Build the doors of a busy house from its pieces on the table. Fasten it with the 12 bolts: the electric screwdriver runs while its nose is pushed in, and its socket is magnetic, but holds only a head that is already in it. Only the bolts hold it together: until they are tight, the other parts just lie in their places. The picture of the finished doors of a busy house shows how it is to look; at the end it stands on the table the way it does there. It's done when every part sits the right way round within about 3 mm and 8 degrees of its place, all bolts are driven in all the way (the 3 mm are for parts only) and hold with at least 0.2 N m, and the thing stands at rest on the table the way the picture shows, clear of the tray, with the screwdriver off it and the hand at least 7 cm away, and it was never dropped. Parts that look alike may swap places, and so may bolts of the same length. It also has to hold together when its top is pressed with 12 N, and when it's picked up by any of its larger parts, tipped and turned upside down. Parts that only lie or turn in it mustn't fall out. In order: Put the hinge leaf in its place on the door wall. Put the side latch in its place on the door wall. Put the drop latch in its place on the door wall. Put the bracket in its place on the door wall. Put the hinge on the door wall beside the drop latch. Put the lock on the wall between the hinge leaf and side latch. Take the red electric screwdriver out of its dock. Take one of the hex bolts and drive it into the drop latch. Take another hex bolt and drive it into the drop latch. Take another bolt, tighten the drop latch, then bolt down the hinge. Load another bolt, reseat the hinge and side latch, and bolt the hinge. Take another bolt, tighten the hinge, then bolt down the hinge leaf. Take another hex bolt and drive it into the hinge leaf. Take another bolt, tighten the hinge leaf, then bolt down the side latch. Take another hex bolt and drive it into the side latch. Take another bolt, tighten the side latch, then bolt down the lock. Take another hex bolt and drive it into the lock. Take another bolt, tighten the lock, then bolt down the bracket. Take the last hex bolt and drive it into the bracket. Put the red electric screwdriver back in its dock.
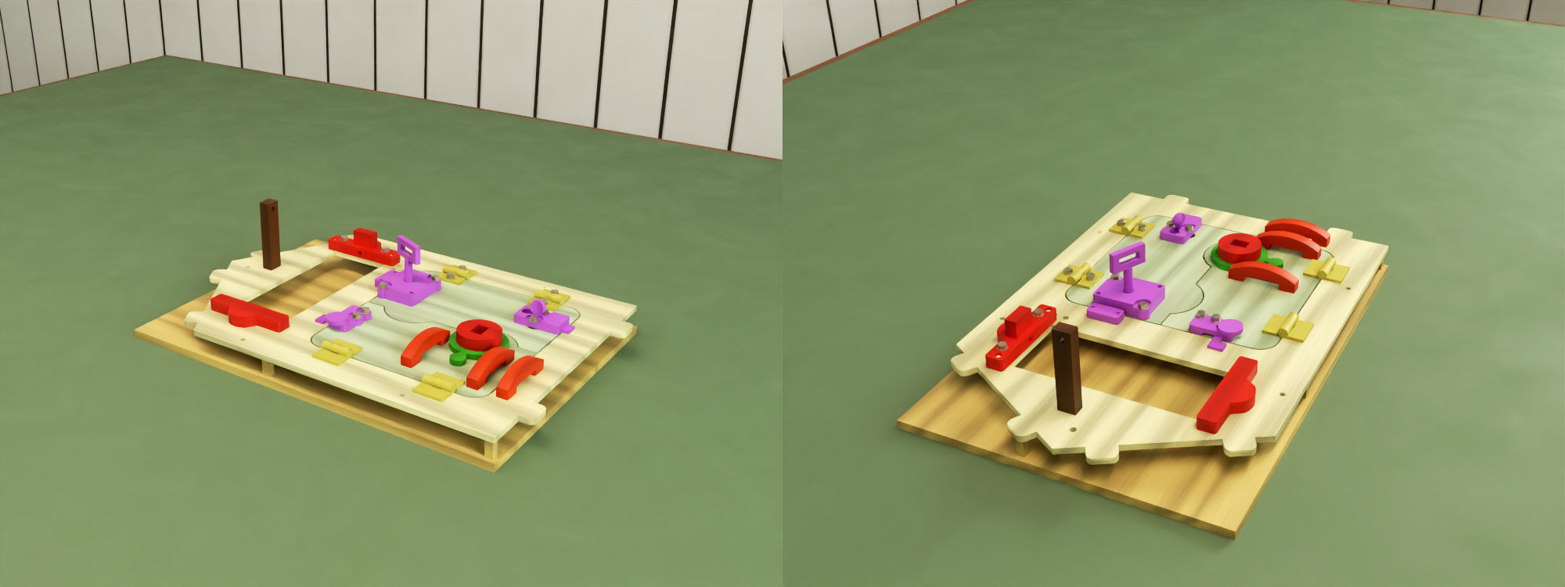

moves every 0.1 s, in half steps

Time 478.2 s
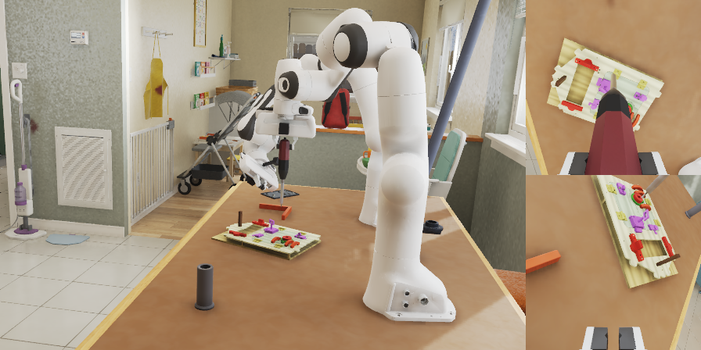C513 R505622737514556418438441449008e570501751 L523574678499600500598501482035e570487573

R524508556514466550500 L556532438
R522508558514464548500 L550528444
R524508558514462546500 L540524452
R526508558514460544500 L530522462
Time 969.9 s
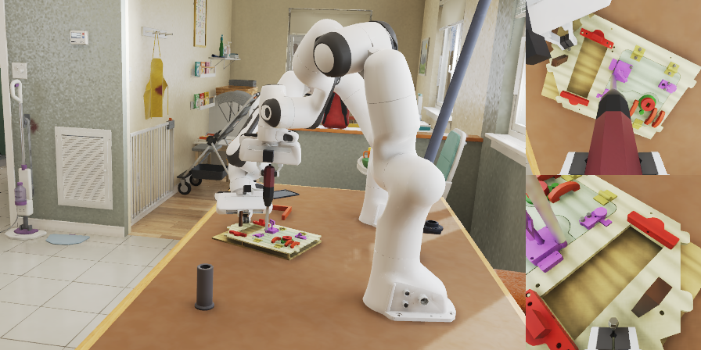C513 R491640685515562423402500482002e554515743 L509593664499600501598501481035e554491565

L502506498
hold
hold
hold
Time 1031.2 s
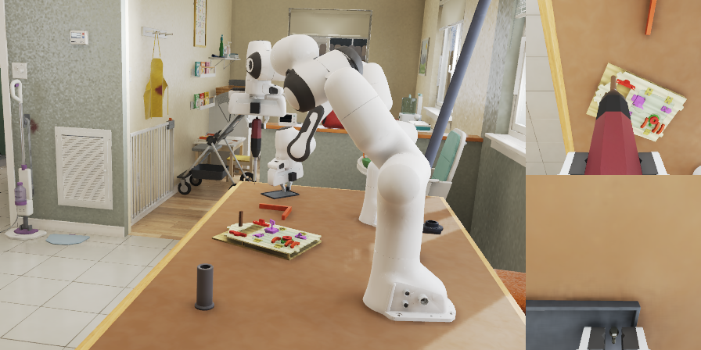C513 R534646828509599505573490568012e592508783 L497559702500600501598500482035e539510590

hold
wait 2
R500502500
hold
hold
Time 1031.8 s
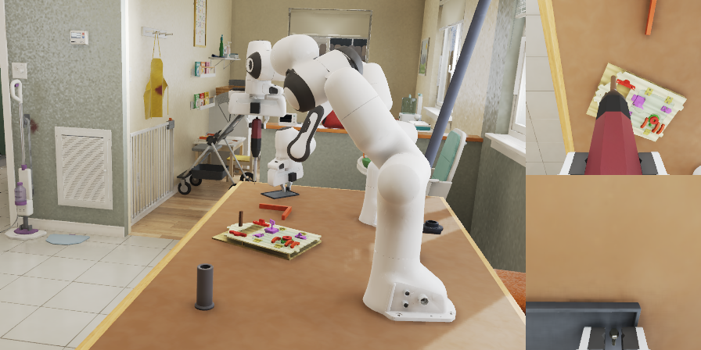C513 R534646828509599505573490568012e592508783 L497559702500600501598500482035e539510590

R500500500500500500494
hold
hold
hold
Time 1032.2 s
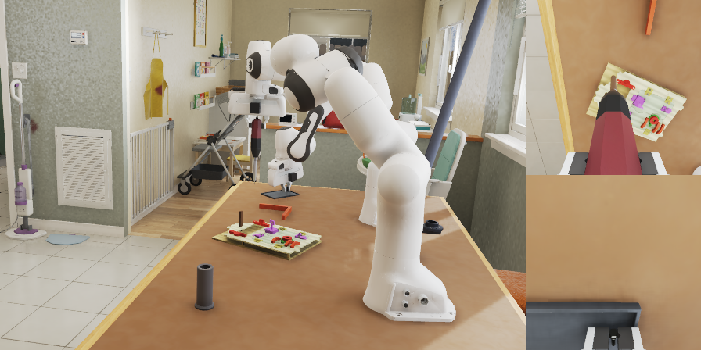C513 R534646828509599505573490568006e592508783 L497559702500600501598500482035e539510590

hold
R500500500500500500497
hold
R500500500500500500505
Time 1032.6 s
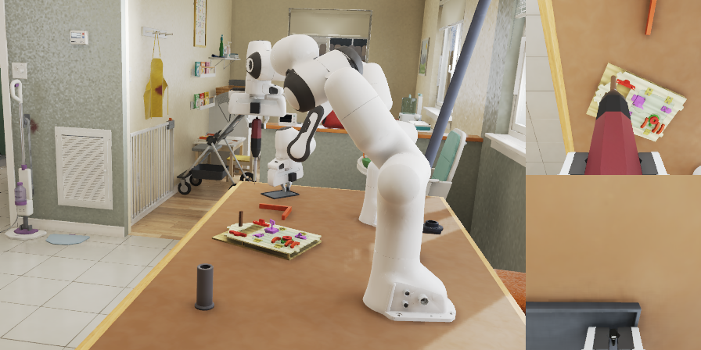C513 R534646828509599505573490568006e592508783 L497559702500600501598500482035e539510590

hold
R496500498
R492500494
R492500492
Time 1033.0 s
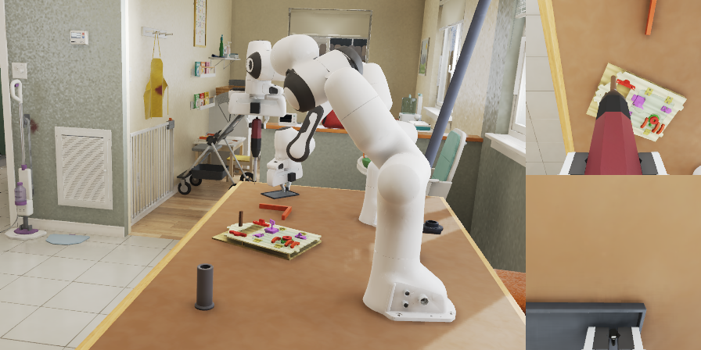C513 R533646827509599505573490568006e591508783 L497559702500600501598500482035e539510590

R494502496500500500514
R496502498500500502506
hold
hold
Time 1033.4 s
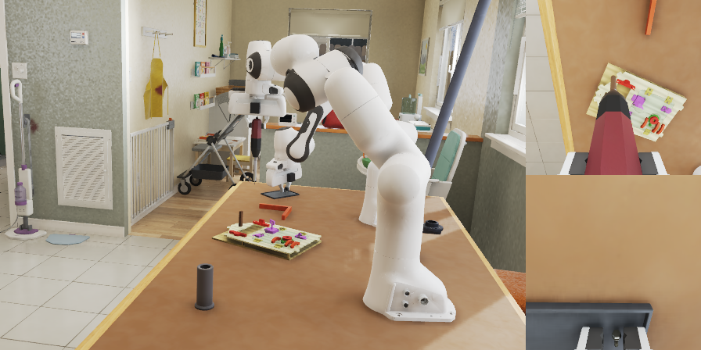C513 R532646827508600505573491568012e591509783 L497559702500600501598500482035e539510590

hold
hold
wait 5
R502494498498500502500
R506486496496500504500
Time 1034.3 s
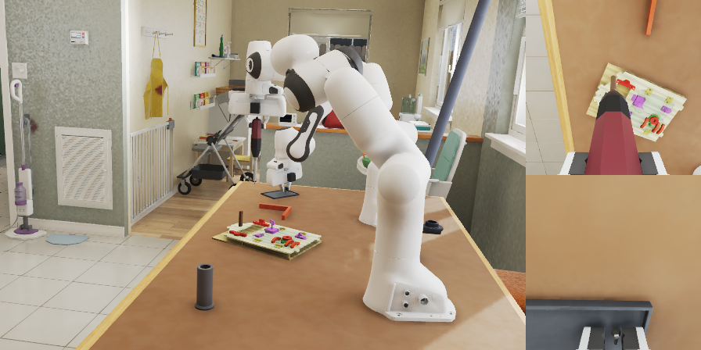C513 R533646826507600504573492568012e591508783 L497559702500600501598500482035e539510590

R508482492494500506500
R508486490494500508500
R508494490494500508500
R508496492494500506500
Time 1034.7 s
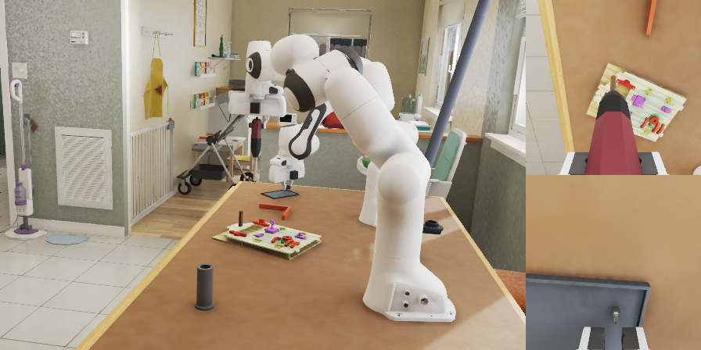C513 R534643825502600501573498568012e596506782 L497559702500600501598500482035e539510590

R504498494
R502498498498500502500
hold
hold
hold
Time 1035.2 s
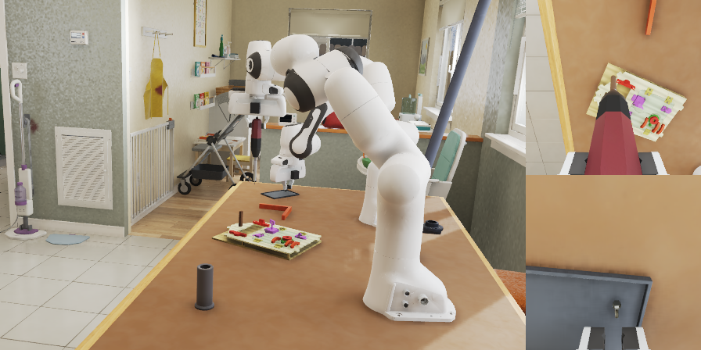C513 R535643824500600499573501569012e597506783 L497559702500600501598500482035e539510590

hold
hold
hold
hold
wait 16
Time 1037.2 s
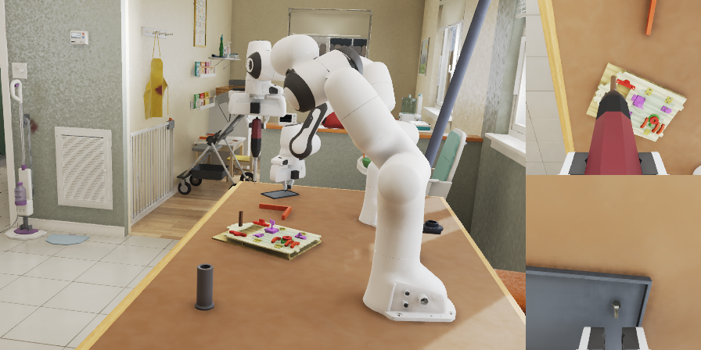C513 R535643824500600499573501569012e597506783 L497559702500600501598500482035e539510590

R500502500
R500508502
R498514502500498500500
R498514500500496500500
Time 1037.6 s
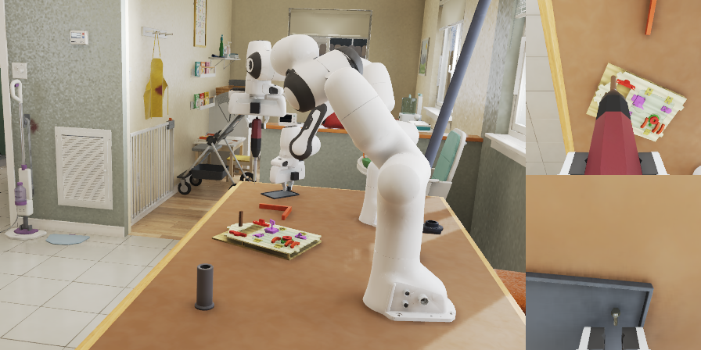C513 R535645824500600499572501569012e597507784 L497559702500600501598500482035e539510590

R498512498
R500508498
hold
R500500500
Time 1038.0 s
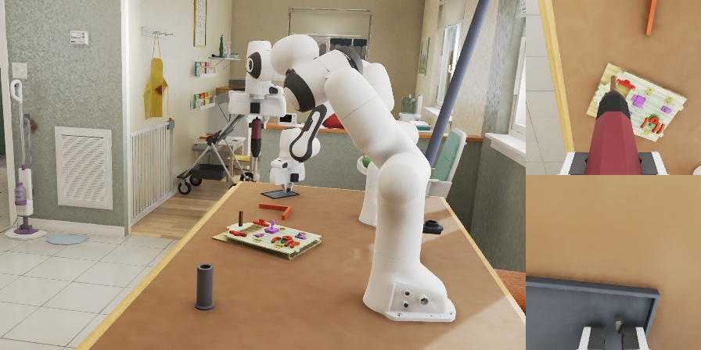C513 R535646824500600499572501570012e596508784 L497559702500600501598500482035e539510590

R498500500
hold
R500502500
hold
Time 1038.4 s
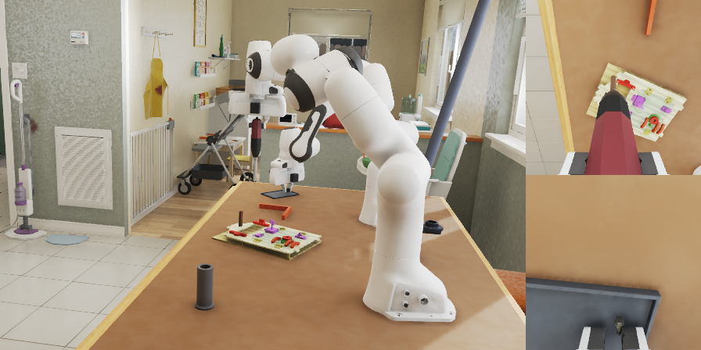C513 R535646824500600499572501570012e596508785 L497559702500600501598500482035e539510590

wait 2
R500502500
hold
R502502502
R500502502
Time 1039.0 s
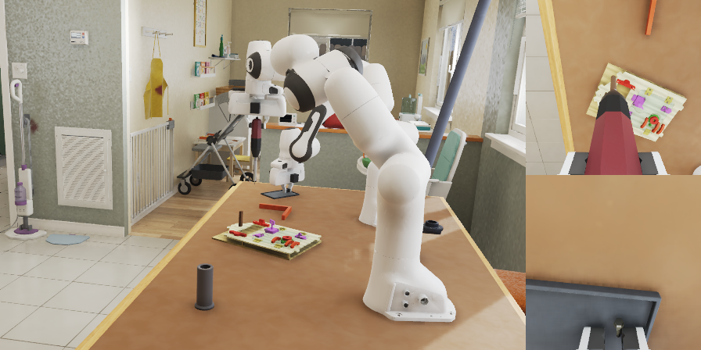C513 R535647824500600499572501570012e596508785 L497559702500600501598500482035e539510590

R500502500
hold
hold
R500502498500500498488
hold
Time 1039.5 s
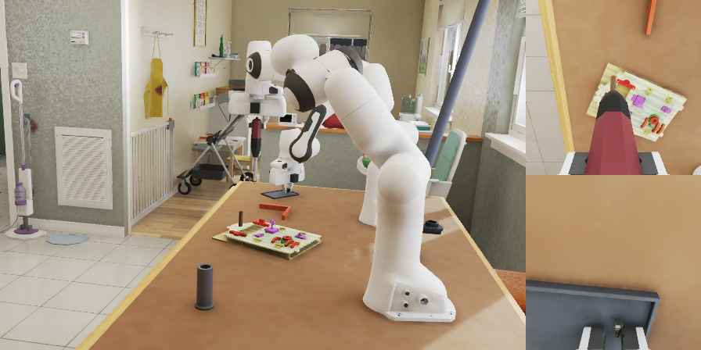C513 R535647824501600499572500570012e596508785 L497559702500600501598500482035e539510590

hold
hold
hold
hold
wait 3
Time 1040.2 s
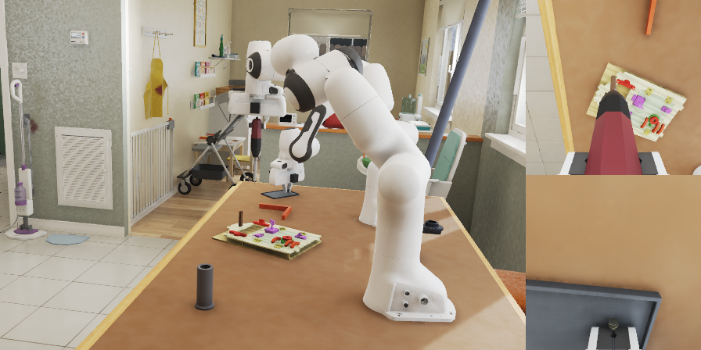C513 R535647824501600499572500570002e595508785 L497559702500600501598500482035e539510590

hold
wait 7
R500498500
R500492500
R500482500
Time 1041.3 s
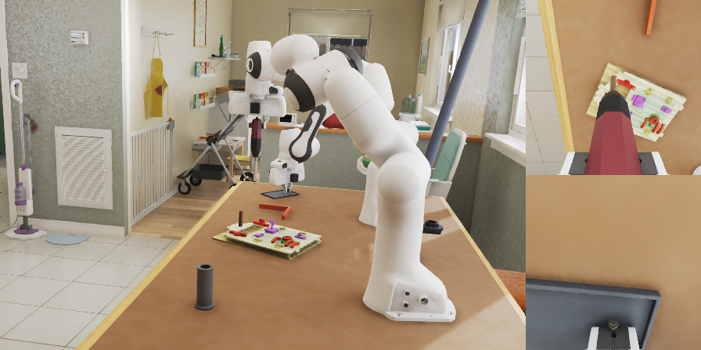C513 R535647824501600499572500570002e596508784 L497559702500600501598500482035e539510590

R498472498
R496466490498504500500
R490468474492516500500
R486474462488530496500
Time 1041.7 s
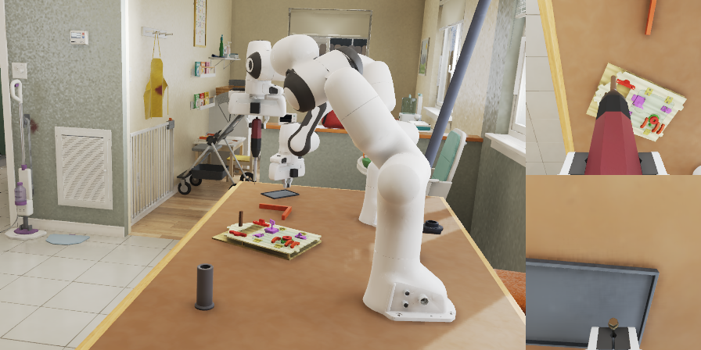C513 R534640821501600497575502566002e598504780 L497559702500600501598500482035e539510590

R486484454484544492500
R484488450480552490500
R484488448478556488500
R480486444478556486500
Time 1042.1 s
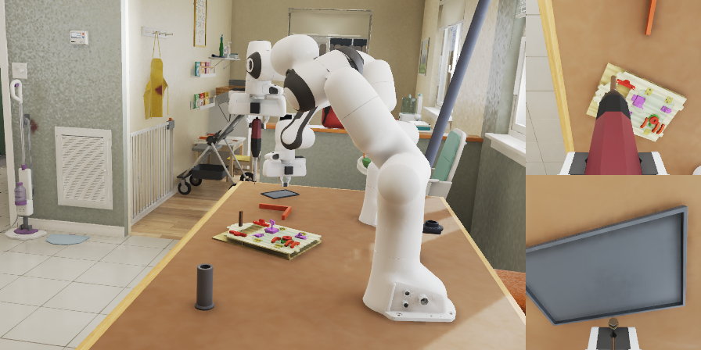C513 R530637811504598482595503532002e596501777 L497559702500600501598500482035e539510590

R478484440480556484500
R478484436480554482500
R480486436480552478500
R480488438480552476500
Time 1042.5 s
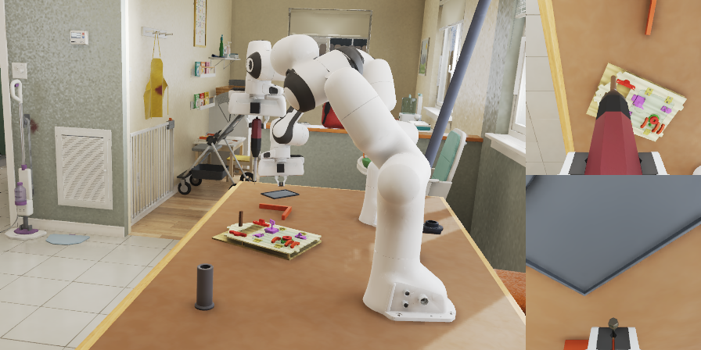C513 R525633797506594466599490491002e594500774 L497559702500600501598500482035e539510590

R476488438480552474500
R474488438482552472500
R476488436482550470500
R478488436482548468500
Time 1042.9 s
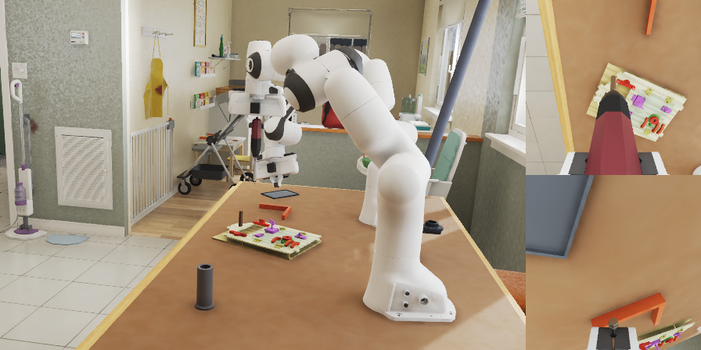C513 R520631784508587451583467456002e590500772 L497559702500600501598500482035e539510590

R480488438482546466500
R480488440482546464500
R480488440482546462500
R478490438484544460500
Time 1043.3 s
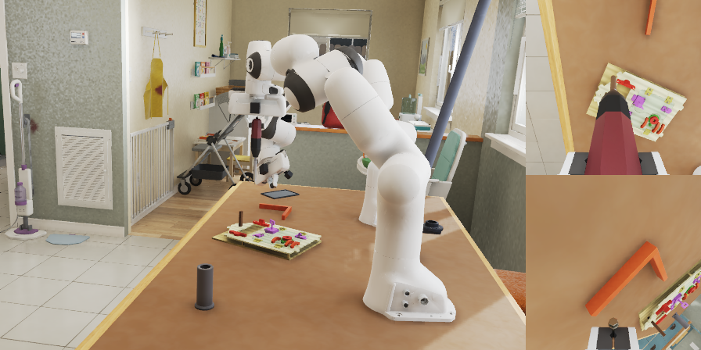C513 R516628770511576436550441437002e586501771 L497559702500600501598500482035e539510590

R476488438484540458500
R478488440484538456500
R480486440484538454500
R480484438484536454500
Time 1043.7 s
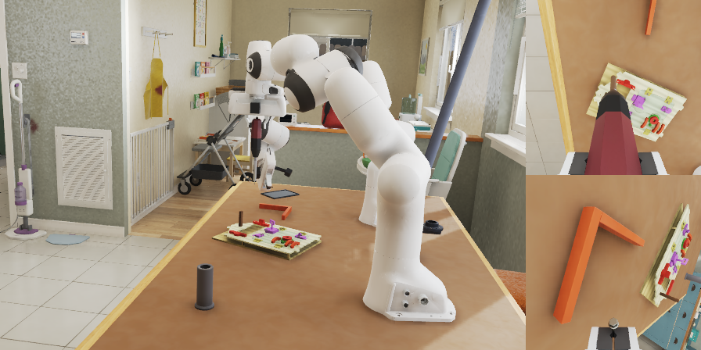C513 R512626759513566426513425435002e581504771 L497559702500600501598500482035e539510590

R480486438486534452500
R478488440486532450500e482518506
R480486442486530450500
R482486440486528448500
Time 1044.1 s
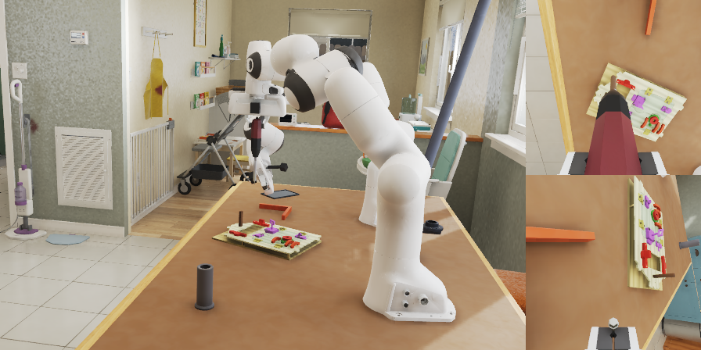C513 R507623744515551415462424448002e577507771 L497559702500600501598500482035e539510590

R480486438486526446500
R478486438486524446500
R478484438486522444500
R478484438486520444500
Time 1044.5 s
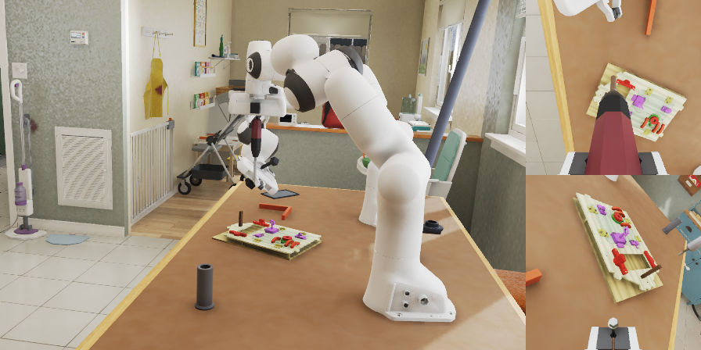C513 R502620730517535408425444465002e572510770 L497559702500600501598500482035e539510590

R480486440486516444500
R482488442486514442500
R484490448486512442500
R486494456488510448500
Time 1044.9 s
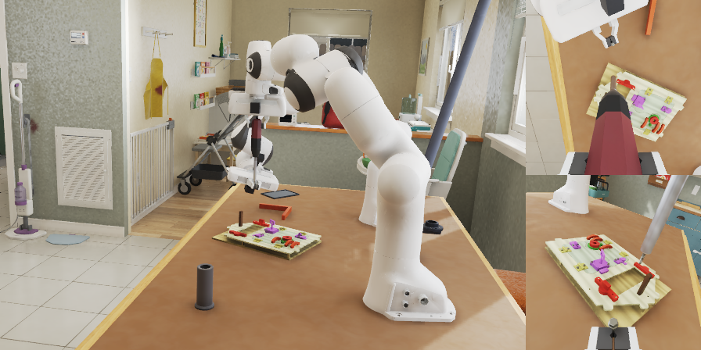C513 R499617719518521404406475477002e566515769 L497559702500600501598500482035e539510590

R490494462490506460500
R494494462494504474500
R498496462
R500500464
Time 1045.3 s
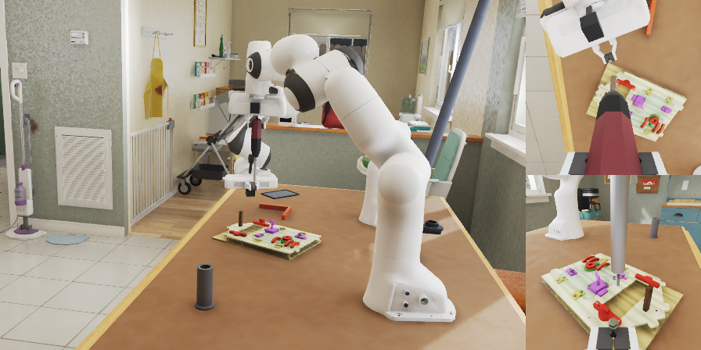C513 R497616709518510402402500482002e563517768 L497559702500600501598500482035e539510590

R502500468
R502500474500500500500
R502500480
R502502486
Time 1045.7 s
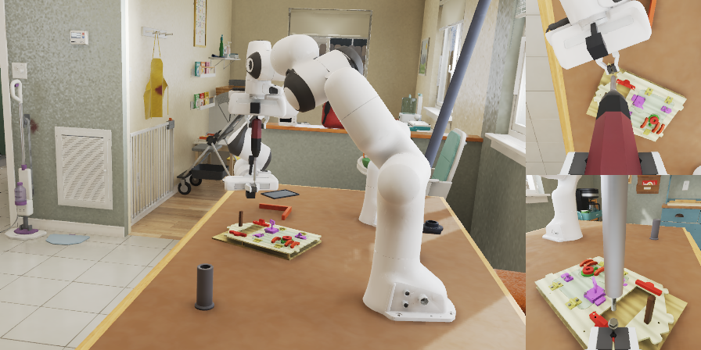C513 R498616703518510402402500482002e562517766 L497559702500600501598500482035e539510590

R502502492
hold
hold
hold
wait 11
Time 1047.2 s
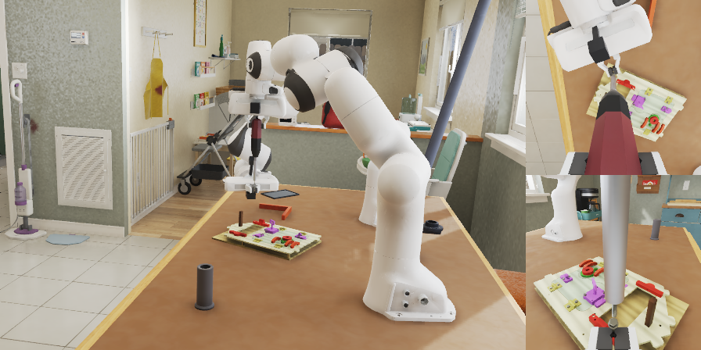C513 R498616702518510402402500482002e562517766 L497559702500600501598500482035e539510590

hold
hold
hold
hold
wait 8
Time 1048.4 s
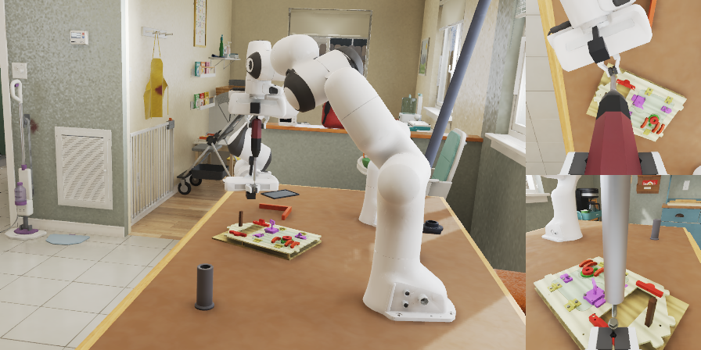C513 R498616702518510402402500482002e562517766 L497559702500600501598500482035e539510590

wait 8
L500500500
L502508498
L502514496
L502514496
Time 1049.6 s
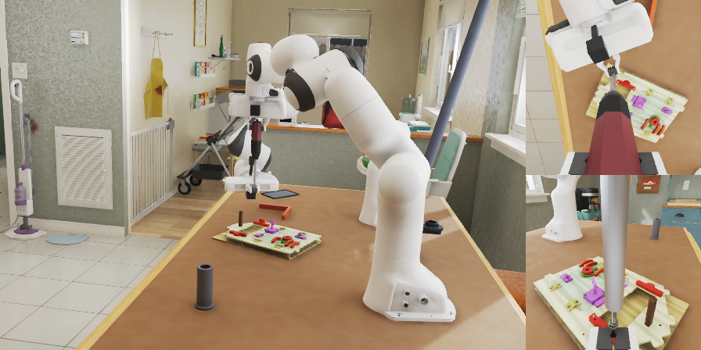C513 R498616702518510402402500482002e562517766 L497561702500600501598500482035e539510589

R500498500 L502512498
L500514498
L498514500
L498514500
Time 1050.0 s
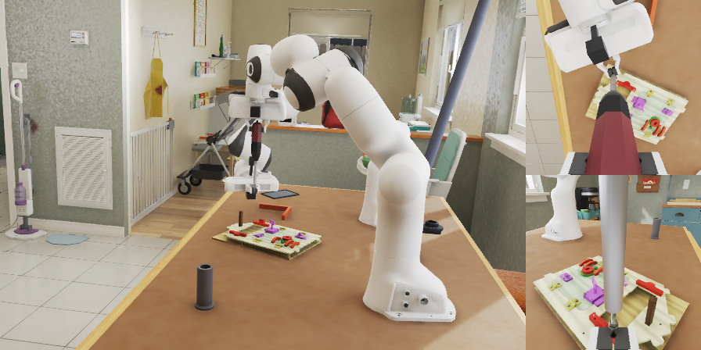C513 R498616702518510402402500482001e562517766 L497562702500600501598500482035e539509589

L498514500
L500514500
L500516500
R500496500
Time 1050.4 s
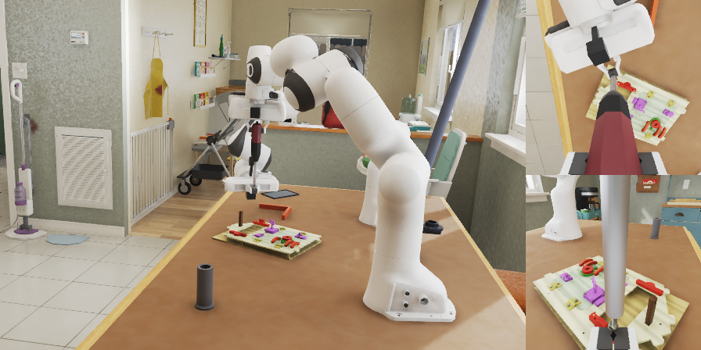C513 R498617702518510402402500482001e562517766 L497563702500600502598501482035e538510589

R500494500 L500516498
L502518498
L502520498
R498496500 L502522496
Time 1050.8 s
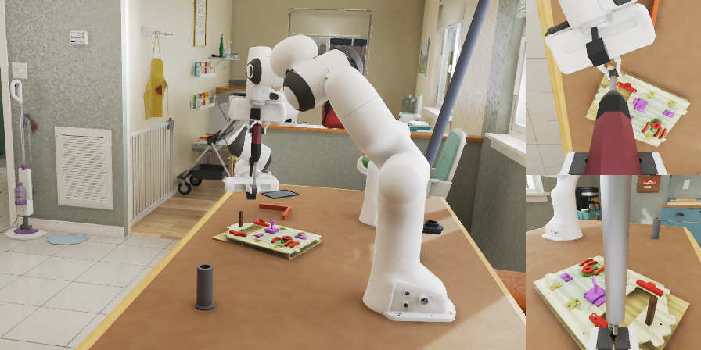C513 R498617702518510402402500482002e562517766 L497563703499600502598501482035e538510589

L502520496
L502522498
L502522498
R500492500 L502522498
